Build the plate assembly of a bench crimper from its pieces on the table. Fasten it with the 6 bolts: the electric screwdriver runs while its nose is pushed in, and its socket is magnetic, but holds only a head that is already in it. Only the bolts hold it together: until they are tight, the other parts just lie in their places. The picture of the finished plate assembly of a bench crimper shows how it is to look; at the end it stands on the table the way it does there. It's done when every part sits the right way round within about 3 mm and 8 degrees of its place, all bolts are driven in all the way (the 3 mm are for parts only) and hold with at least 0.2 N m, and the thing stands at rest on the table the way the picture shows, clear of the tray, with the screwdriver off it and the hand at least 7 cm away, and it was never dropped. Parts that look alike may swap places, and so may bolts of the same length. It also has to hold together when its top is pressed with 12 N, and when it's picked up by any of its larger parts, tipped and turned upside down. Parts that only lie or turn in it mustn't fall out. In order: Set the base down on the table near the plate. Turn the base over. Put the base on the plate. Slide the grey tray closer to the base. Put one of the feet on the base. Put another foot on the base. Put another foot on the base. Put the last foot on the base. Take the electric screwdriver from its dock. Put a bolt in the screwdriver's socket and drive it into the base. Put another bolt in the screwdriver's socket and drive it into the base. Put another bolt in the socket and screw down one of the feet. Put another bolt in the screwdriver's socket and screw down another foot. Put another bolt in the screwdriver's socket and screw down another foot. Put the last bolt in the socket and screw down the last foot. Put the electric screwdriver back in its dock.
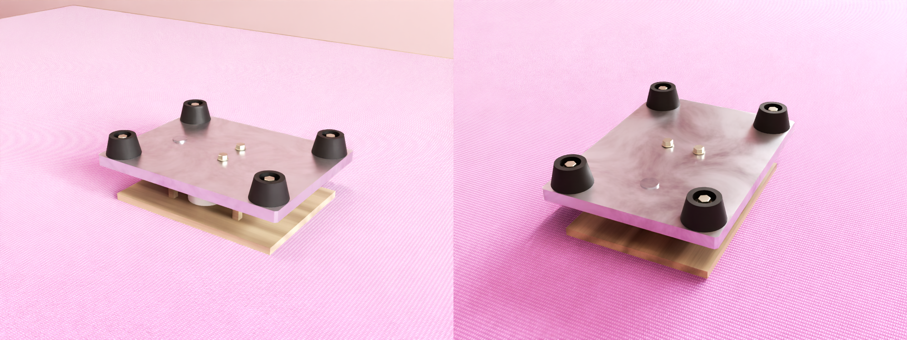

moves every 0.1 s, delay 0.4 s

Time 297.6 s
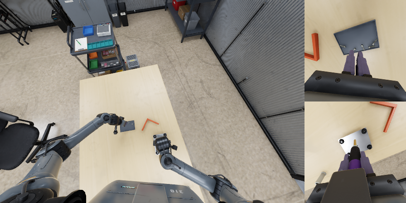C569 R512703246498600499507501600029e583648197 L435744290514599504404513524010e388631237

L498501502499492502500
L499500500500499501500
R500499500
hold
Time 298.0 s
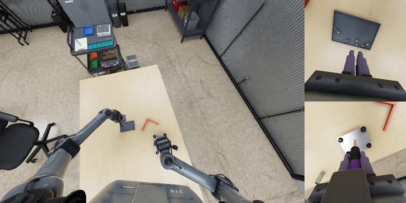C569 R514704247500600500507500600029e584648198 L430746296503600501404503472010e396635240

L500500500500500500500
hold
hold
R500499500
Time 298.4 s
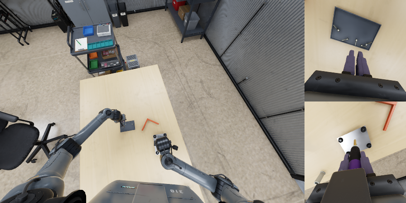C569 R514704246500600500507500600029e584648198 L430746296501600501405501469010e397636240

hold
hold
hold
hold
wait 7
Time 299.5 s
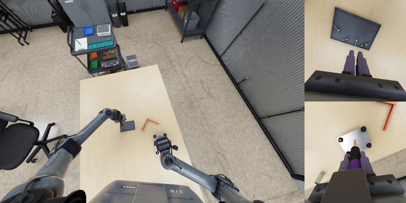C569 R514704246500600500507500600029e584648198 L430746296501600501405501469010e397636240

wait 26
R501500500 L501501500500500500503
R505507499 L503511494500502500500
R509516498 L505524487500503500500
R509516497 L505531485500503500500
R506511498 L504530490500503500500
R503507501 L502523496
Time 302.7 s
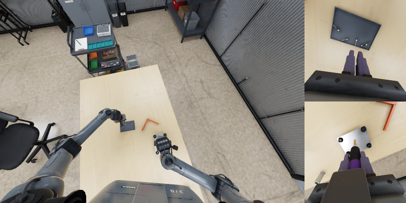C569 R514704246500600500507500600029e584648197 L430746296501600501405501469010e397636240

R501507501 L500515499
R500506500 L499509499
R500505500 L500505500
R501503501 L500503501
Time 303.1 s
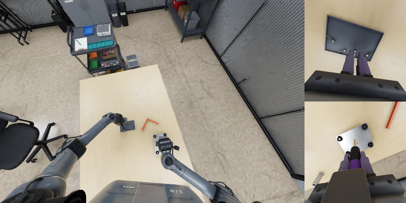C569 R517710245500600500507501600029e581647189 L432758290501600500404501473013e403639240

R500501500 L499503501
L499502500
hold
hold
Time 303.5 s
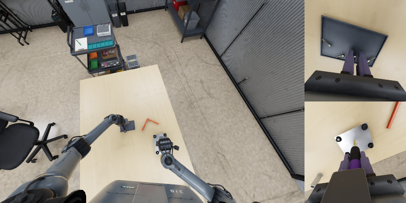C569 R518713246500600500507500600029e578647186 L432763290501600500403501474013e407640241

hold
L500500500500500500487
R500501500
R500503500
R499503500
R500503500
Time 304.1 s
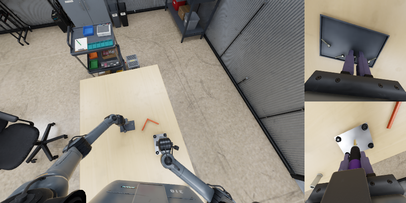C569 R518714246500600500507500600029e578647186 L432764290501600501404501474013e407640241

R500503500
R501504500
hold
R501501500
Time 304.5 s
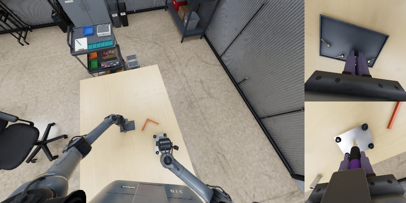C569 R517715246500600500507500600029e577648185 L432764290501600501403501474008e407640241

L499500497
L499500493
R500501499500500499500 L498500491
L497500491500500500514
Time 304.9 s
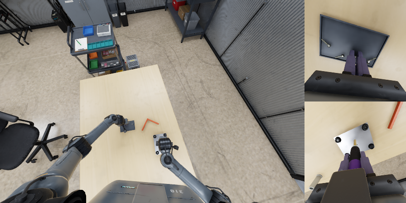C569 R518716246500600499507501600029e575648183 L432764290501600501404501474008e407640241

L498500494500500500505
hold
hold
hold
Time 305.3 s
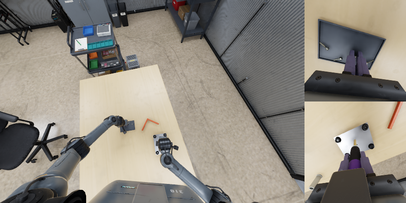C569 R517716246500600499507501600029e576648184 L431764287501600501403501474008e406640239

hold
R501502500
L500500503
L499500506
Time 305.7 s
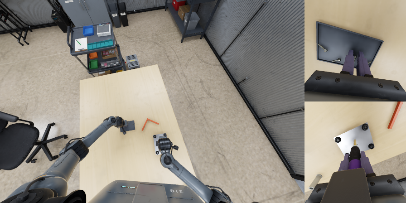C569 R518716246500600499507501600029e576648184 L431764286501600501404501474013e404640238

L498500508
L498501506
L499501506
L499502505
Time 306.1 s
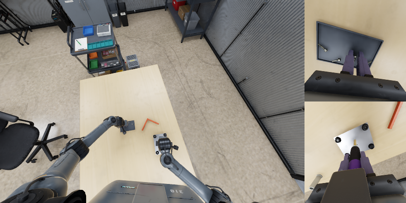C569 R517716246500600500507500600029e576648184 L431764287501600501403501474013e405640238

L499502505
R501501500 L499502503
hold
L499502502501501500487
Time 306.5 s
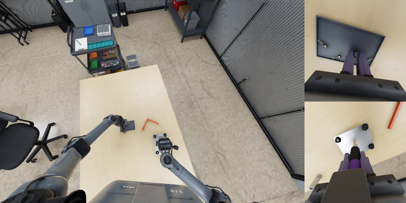C569 R518716246500600500507500600029e575648184 L430764289501600500404501474013e406640240

hold
hold
hold
hold
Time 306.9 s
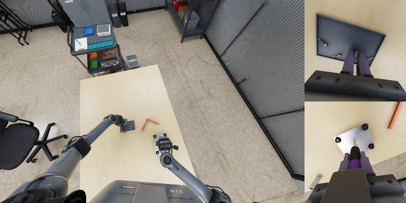C569 R517716246500600500507500600029e576648184 L430764290501600500404501474013e407640241

hold
hold
hold
hold
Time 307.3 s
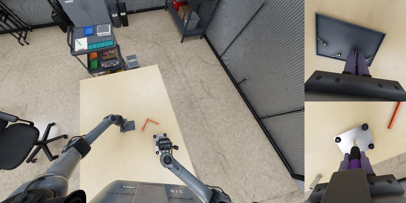C569 R518716246500600499507501600029e576648184 L430764290501600501403501474008e406640241

hold
hold
hold
hold
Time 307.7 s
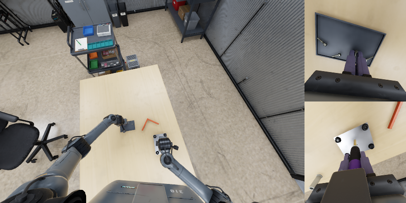C569 R517716246500600499507501600029e576648184 L430764290501600501403501474008e407640241

hold
hold
hold
hold
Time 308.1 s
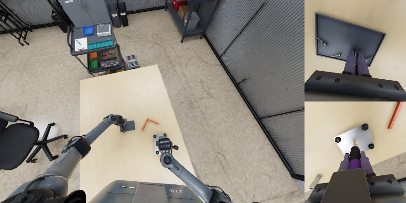C569 R518716246500600499507501600029e576648184 L430764290501600501403501474008e407640241

hold
hold
hold
L501502500500500500515
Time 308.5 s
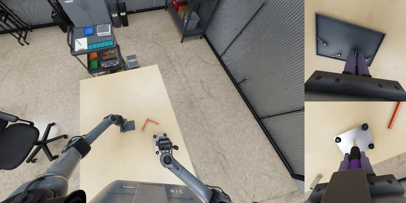C569 R517716246500600499507500600029e576648184 L430764290501600501403501475008e407640241

L501502500500500500505
hold
hold
L498502499
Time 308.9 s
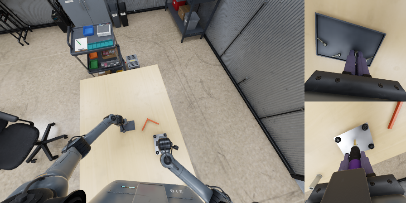C569 R518716246500600499507501600029e576648184 L430764290501600501403501475008e407640241

hold
hold
hold
hold
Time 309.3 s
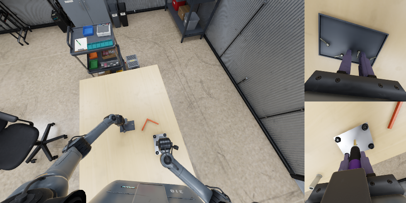C569 R518716246500600499507501600029e575648184 L431764290501600501403501475022e407640241

hold
hold
hold
hold
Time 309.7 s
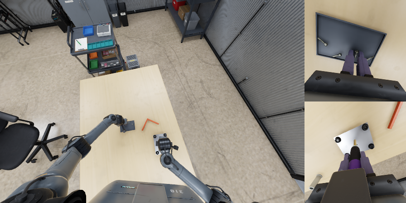C569 R518716246500600499507501600029e576648184 L430764290501600501403501474013e407640241

hold
hold
hold
hold
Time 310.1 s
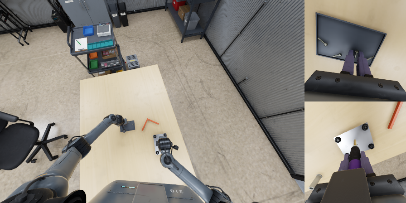C569 R518716246500600499507501600029e576648184 L430764290501600501403501474013e407640241

hold
hold
hold
hold
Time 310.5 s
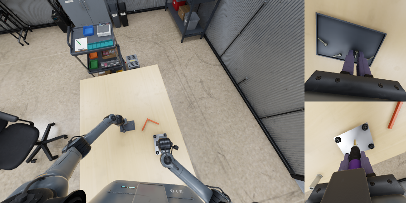C569 R517716246500600499507501600029e575648184 L430764290501600501403501474013e407640241

hold
L499498499
R501503499 L499486499
R502505499 L501473498500503499500e474491492
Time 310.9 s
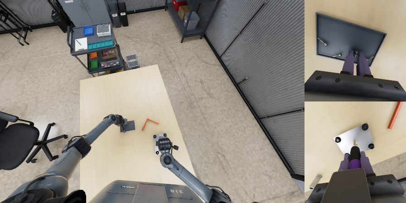C569 R518716246500600499507501600029e576648184 L430764290501600501403501474013e407640241

R502506498 L506466496500513497500
R502506499 L513468494501525496500
R502506498 L521480491502535494500
L526493489502541493500
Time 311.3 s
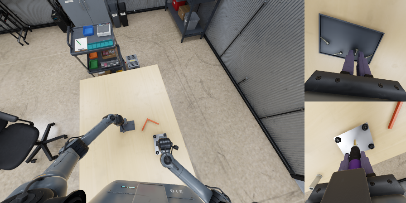C569 R518716246500600499507501600029e575648184 L430759290501600501403501475013e404639240

L528498490503543492500
R501505499 L528498490505543492500
R501506499 L526498489506542493500
L526498489507542493500
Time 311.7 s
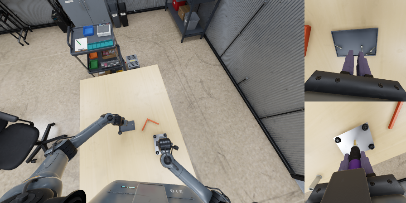C569 R518717246500600500507500600029e575647183 L437748287508600501402508517013e393634238

L525498489509542492500e498494511
L524498489510542492500
L525498490511541493500
L526498489512540492500
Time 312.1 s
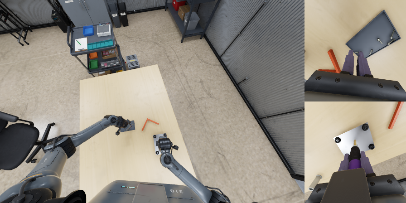C569 R518717246500600499507501600029e574648183 L449748283520598500434513574013e392632241

L526498489513540492500
R501505498 L525498490515540493500
R502505498 L526498491516540492500
L525498489517539492500
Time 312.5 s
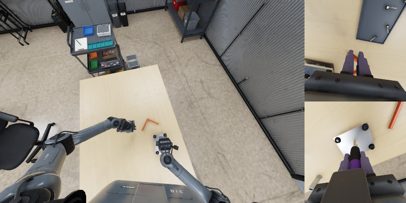C569 R518717246500600499507501600029e574647183 L460747279531595500493503600013e392630246

R502506499 L525498491518538492500
L526498490519538492500e509498512
L526497491521538492500
R501506498 L526497490522537493500
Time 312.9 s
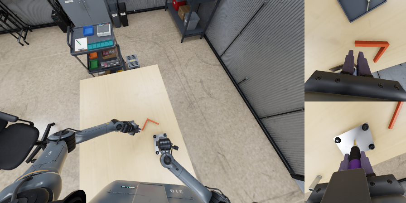C569 R518718245500600500507500600029e574647182 L472746275541591499550478584013e394629249

L526497490522536493500
R501506498 L526497490523535492500
L525497490525535492500
L525498489526534492500
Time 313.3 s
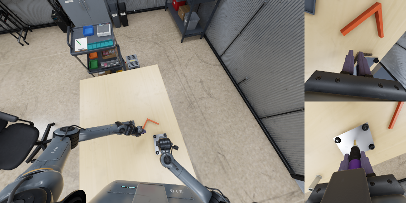C569 R518718246500600499507501600029e574647182 L484744271551586499581452532013e398629254

L525498490526533492500
R502506498 L524498490527533492500
L524498490528532492500
L525497490529531492500
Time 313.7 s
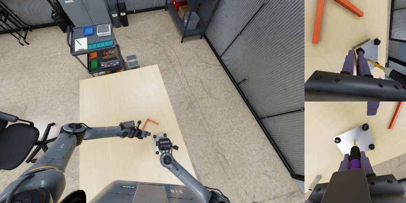C569 R518718246500600499507501600029e574647182 L496743266561580500575443467013e404629258

R501506498 L525498489530529493500e519506501
L523499490529526493500e515509494
L518499491523521494500e510508493
R501506499 L513498494516515496500
